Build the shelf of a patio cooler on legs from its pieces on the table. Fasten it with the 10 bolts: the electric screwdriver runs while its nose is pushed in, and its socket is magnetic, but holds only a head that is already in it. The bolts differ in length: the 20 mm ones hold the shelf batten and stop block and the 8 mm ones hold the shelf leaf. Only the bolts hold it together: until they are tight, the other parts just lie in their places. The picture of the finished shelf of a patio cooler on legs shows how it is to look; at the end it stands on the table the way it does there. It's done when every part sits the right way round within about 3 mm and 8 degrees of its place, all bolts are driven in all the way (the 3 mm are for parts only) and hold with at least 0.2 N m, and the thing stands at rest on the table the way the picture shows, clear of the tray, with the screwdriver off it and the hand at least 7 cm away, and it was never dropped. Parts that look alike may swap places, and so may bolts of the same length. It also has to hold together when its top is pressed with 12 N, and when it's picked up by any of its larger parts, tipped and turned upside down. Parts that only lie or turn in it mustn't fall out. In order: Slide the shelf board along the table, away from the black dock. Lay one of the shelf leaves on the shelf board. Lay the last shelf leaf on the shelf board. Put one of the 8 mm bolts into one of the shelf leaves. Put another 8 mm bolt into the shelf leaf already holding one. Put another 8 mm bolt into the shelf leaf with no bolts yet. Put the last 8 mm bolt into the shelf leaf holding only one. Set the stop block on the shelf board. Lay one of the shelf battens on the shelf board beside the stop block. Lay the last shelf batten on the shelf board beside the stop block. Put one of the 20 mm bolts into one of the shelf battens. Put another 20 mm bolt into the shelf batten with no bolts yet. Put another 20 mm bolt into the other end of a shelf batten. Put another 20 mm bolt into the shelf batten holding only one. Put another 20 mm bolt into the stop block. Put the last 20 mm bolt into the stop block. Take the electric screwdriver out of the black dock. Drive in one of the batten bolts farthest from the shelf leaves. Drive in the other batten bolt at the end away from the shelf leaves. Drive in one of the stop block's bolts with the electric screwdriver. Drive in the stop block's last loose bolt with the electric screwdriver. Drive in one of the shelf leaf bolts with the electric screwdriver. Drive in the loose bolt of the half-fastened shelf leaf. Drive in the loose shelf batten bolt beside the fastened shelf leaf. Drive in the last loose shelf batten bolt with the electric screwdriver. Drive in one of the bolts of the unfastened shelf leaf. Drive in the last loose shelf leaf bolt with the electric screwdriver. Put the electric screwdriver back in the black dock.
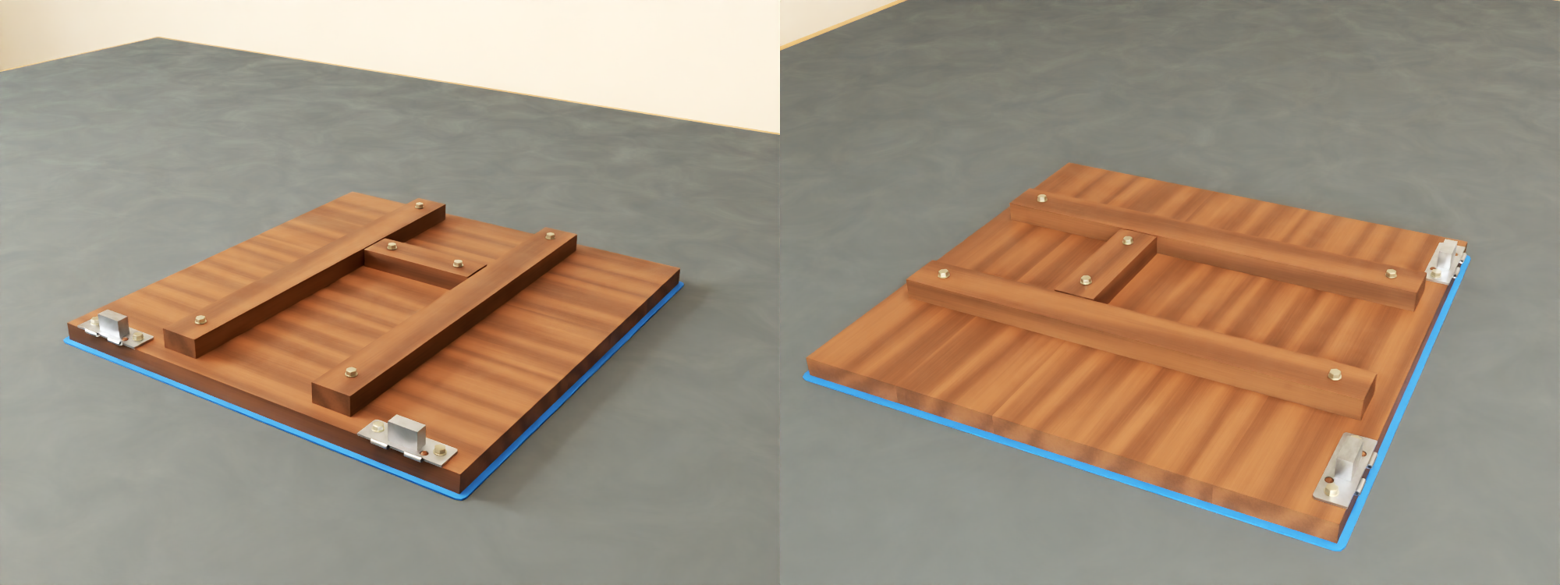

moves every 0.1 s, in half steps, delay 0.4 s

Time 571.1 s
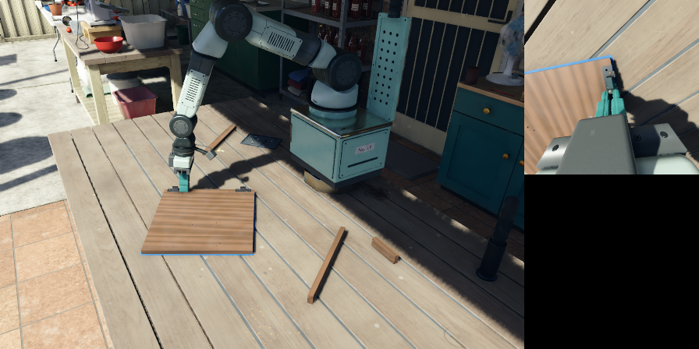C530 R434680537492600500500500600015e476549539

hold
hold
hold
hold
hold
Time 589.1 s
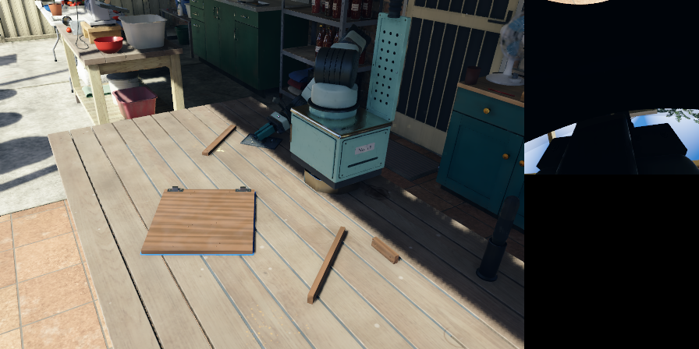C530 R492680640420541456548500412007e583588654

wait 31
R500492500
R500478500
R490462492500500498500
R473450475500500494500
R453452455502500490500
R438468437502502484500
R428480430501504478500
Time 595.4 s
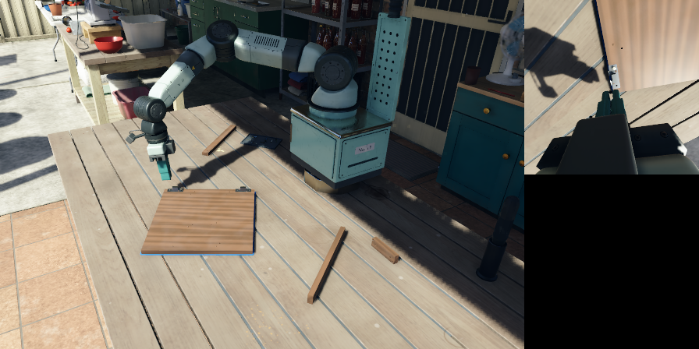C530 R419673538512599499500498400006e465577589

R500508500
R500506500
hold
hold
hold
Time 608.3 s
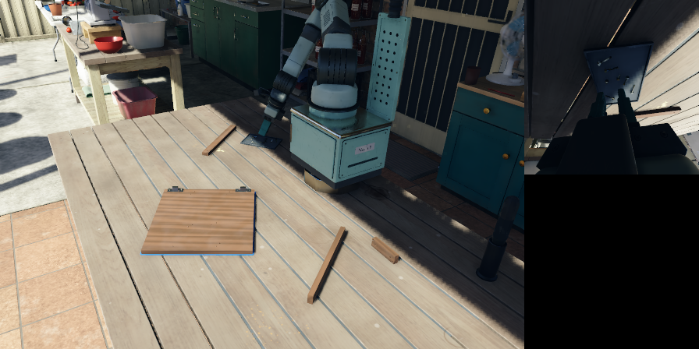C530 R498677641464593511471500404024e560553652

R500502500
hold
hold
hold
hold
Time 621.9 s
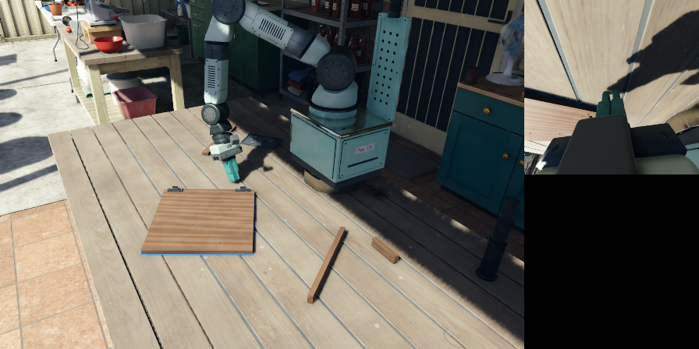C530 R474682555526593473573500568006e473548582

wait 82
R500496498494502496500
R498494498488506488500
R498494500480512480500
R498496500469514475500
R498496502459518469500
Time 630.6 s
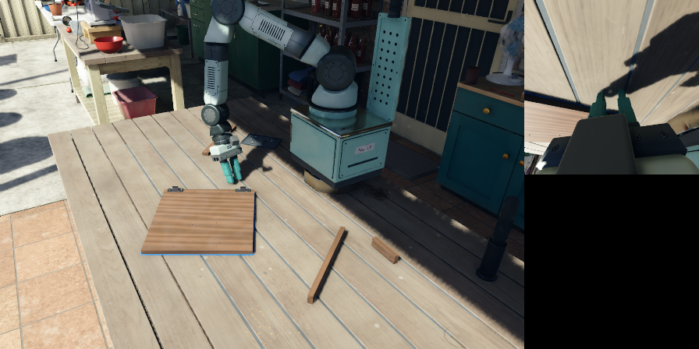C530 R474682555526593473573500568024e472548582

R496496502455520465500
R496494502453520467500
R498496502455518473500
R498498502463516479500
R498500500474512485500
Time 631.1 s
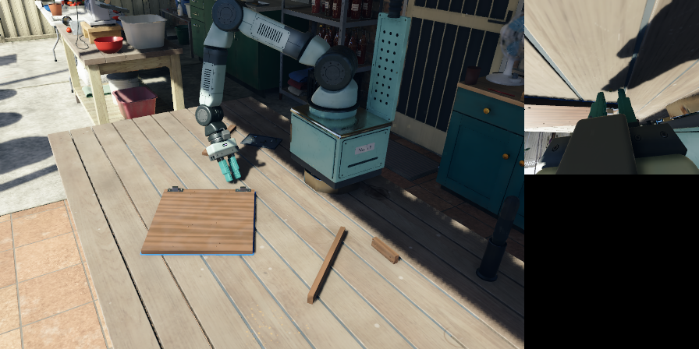C530 R473681555537579451580500560024e472557596

R498498498484506490500
R500498500490504494500
R500498500494502496500
R500500498496502498500
hold
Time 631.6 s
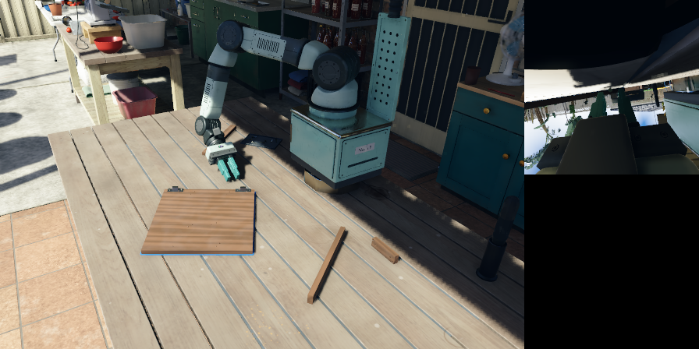C530 R472680556542545421588500547024e474578613

hold
hold
hold
hold
hold
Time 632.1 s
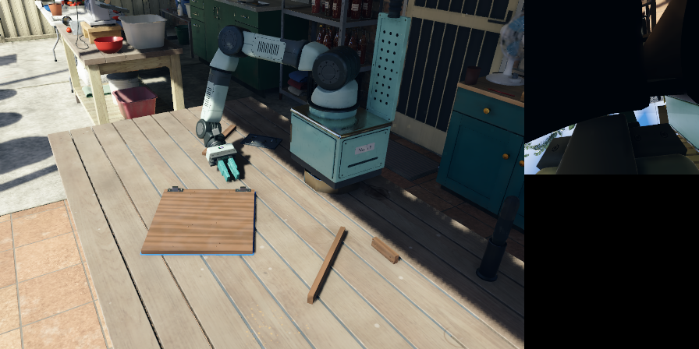C530 R472680556542541419589500546024e475580615

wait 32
R500500500500500500490
hold
hold
R500502502
R500504502
R500504500
R500504498
hold
R500502500
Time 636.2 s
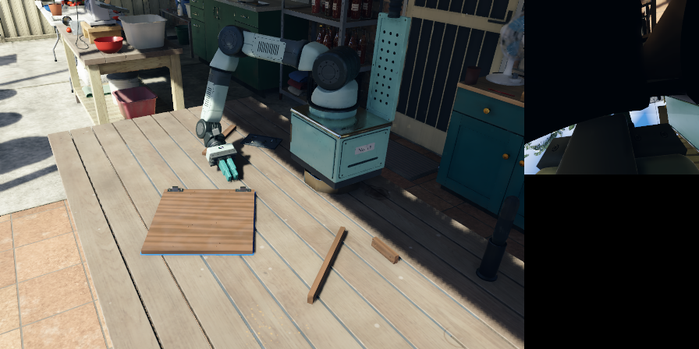C530 R472680556542541419589500546014e475580615

R500500502500500500486
hold
R500500500
hold
hold
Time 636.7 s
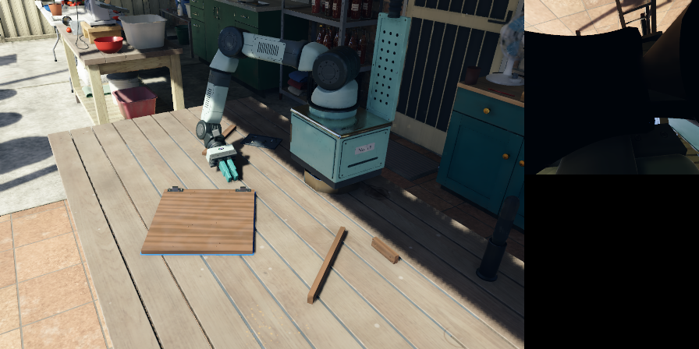C530 R472681556542541419589500546014e475581614

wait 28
R500492500
R500476500502500500500e506476506
R504464494508498508500
R512464484519494522500
R519470474529492533500
R523480469539490539500
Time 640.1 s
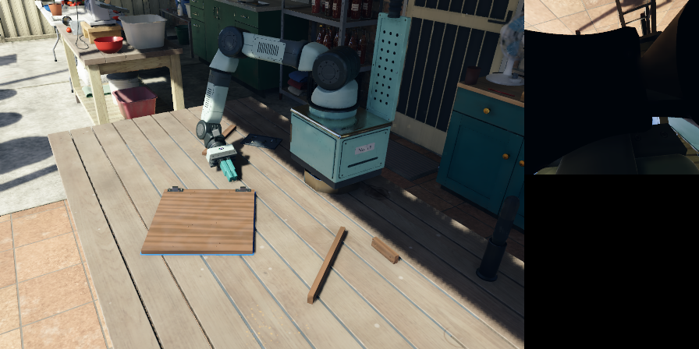C530 R472680556542541419589500546006e475580614

R527488469543486543500
R529490467545484543500
R527494469547484541500
R527496469549482541500
R527498469549480539500
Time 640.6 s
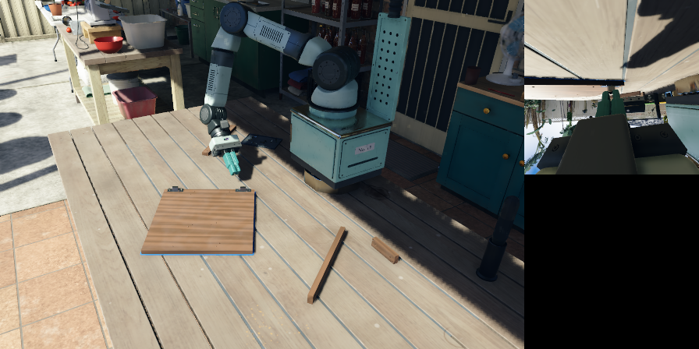C530 R476672550533568434585510552006e478553606

R525502469549480535500
R523506471547482531500
R519508476541484527500
R516512480533486521500
R512520486524490513500e516518396
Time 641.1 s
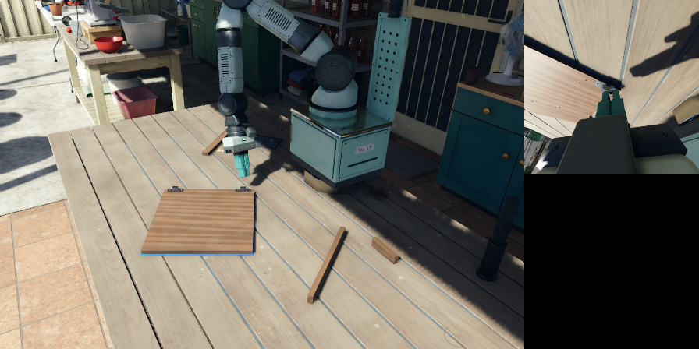C530 R483671542513594469572513569006e479537583

R508526492514494508500
R504524496506498504500
R500518498
R500512498
R500508498
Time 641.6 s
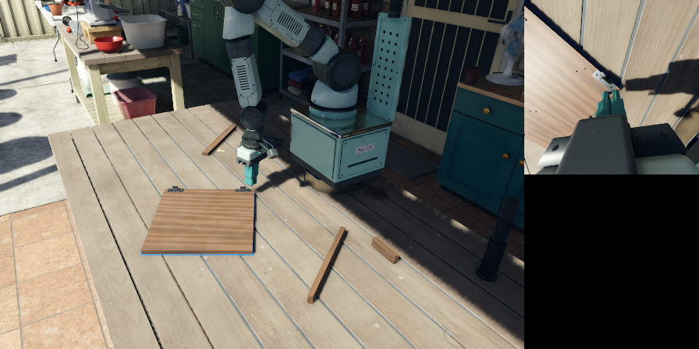C530 R488675536493600504559501581006e483536541

hold
R500502500
hold
hold
hold
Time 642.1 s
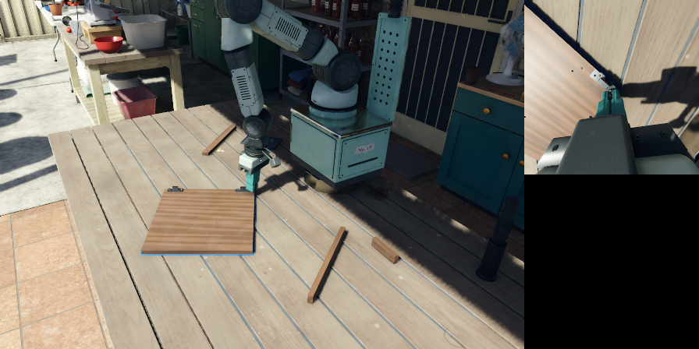C530 R488678535492600505559501581006e481540540

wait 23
R500502500
R500504500
R500504500
hold
R500502500
hold
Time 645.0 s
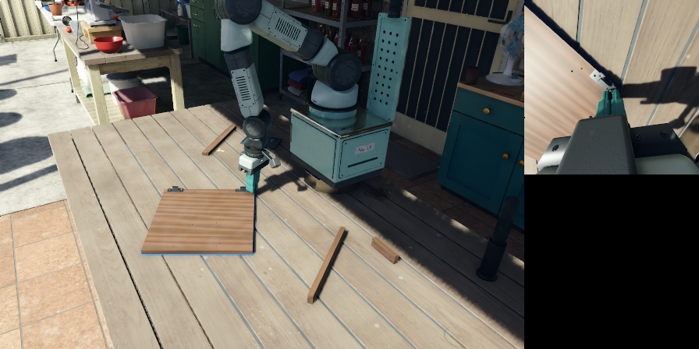C530 R488679535492600505559501581006e481540540

hold
hold
R500502500
hold
R500502500
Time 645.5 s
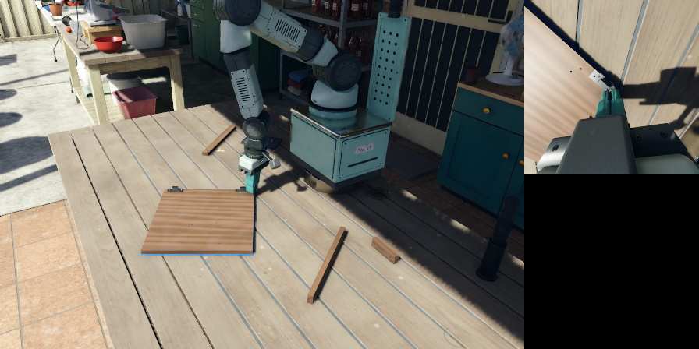C530 R488679536492600505559501581006e480541540

R500502500
hold
hold
hold
hold
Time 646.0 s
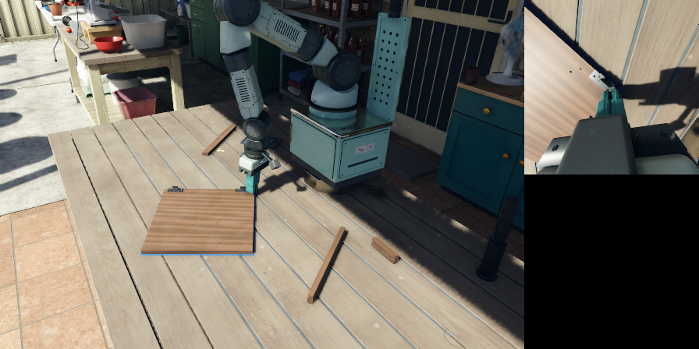C530 R488680536492600505559501581006e480541540

hold
hold
hold
hold
R500500500500500500514
R500500500500500500505
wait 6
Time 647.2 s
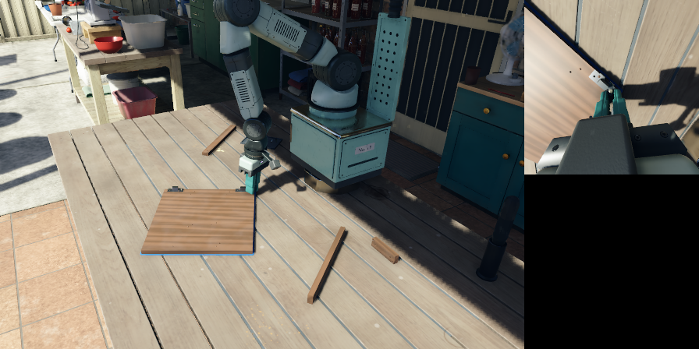C530 R488680536492600505559501581011e480541540

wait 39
R500494500
R500478500
R494466508500500500513
R483462524498502498500
R469468545492504494500
R456478567486504488500
R450490583482506484500
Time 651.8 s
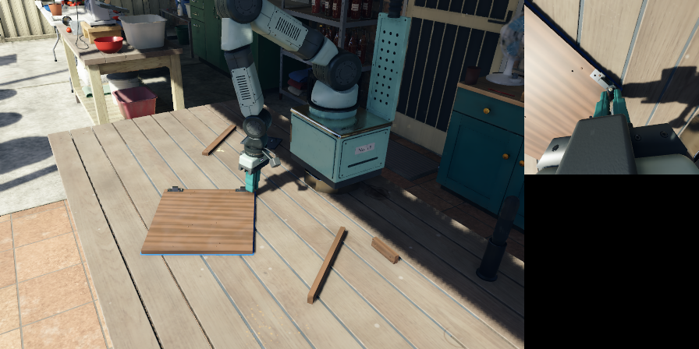C530 R488676536492600505559501581012e483537540

R454496591476506481500
R466496593471508477500
R476498597471508475500
R484498602471508475500
R492498604471508473500
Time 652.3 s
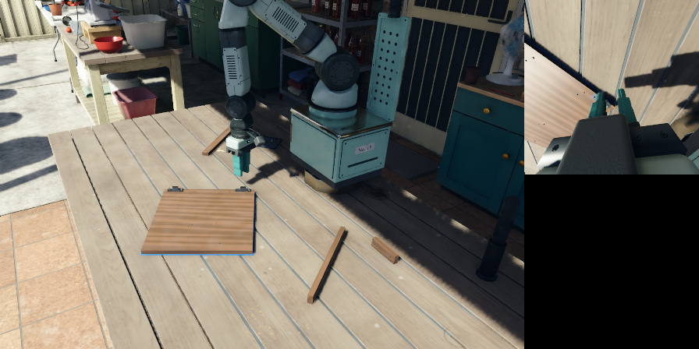C530 R478671554502600492562505578024e481532567

R503498606471510473500
R510500602471508473500
R520502602471508471500
R528502595471508471500
R536502599471508469500
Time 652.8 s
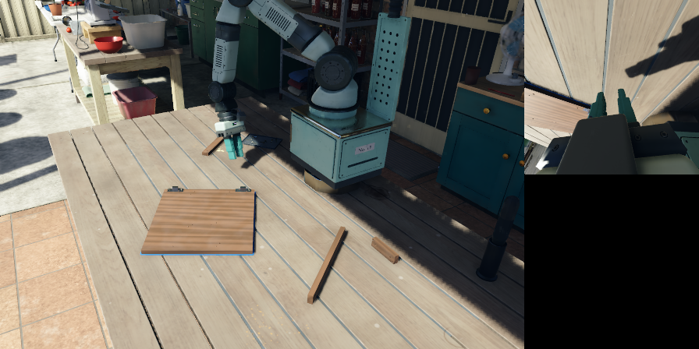C530 R474670577521592468569509572024e482536593

R546502599471506469500
R552502597473506469500
R552500593475506469500
R552500589477504471500
R556504585479502476500
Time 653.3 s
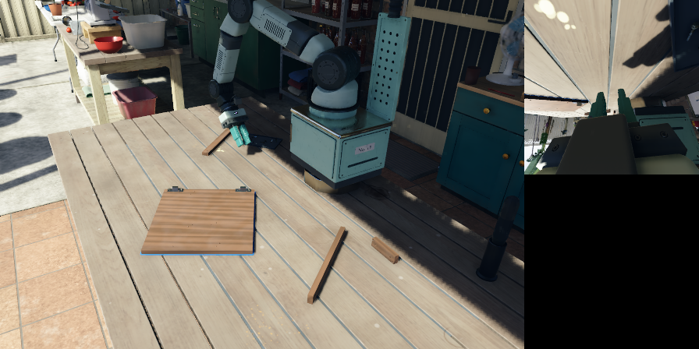C530 R483671607542570442577507564024e485555618

R556512575486502482500
R543522555492502488500
R527528535496500494500
R512526516
R504520504
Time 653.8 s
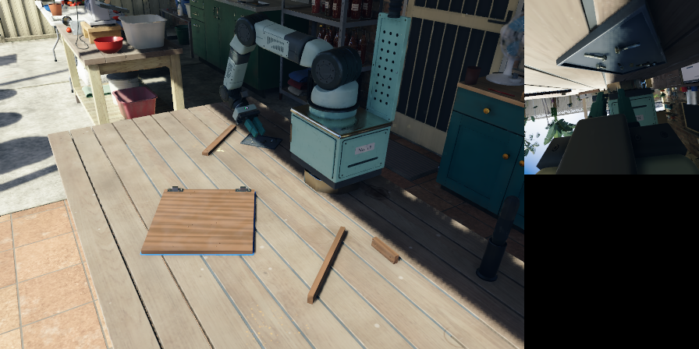C530 R496671628552548429580501560024e489573631

R502514500
R500508498
hold
hold
R500500500
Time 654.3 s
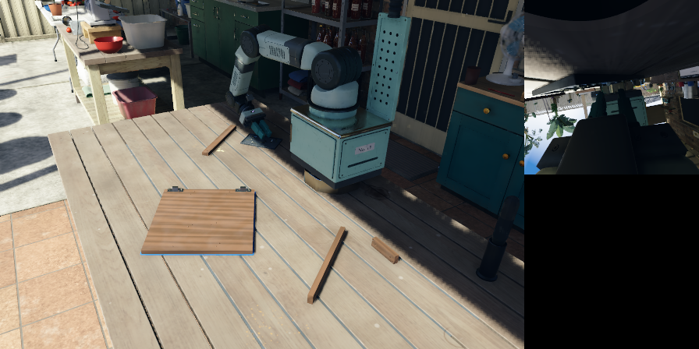C530 R501677634554544428580500560024e492584636

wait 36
R500500500500500500486
hold
hold
R500504500
R500510500
R500512500
R500508500
